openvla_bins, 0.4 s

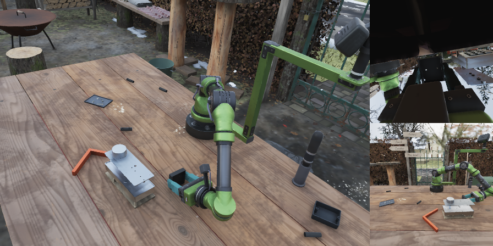R -20 193 979, -59 -20 78, -80 29 -52, 57. Camera 756, 7 -82 -56

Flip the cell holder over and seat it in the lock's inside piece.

127 95 105 97 162 130 128
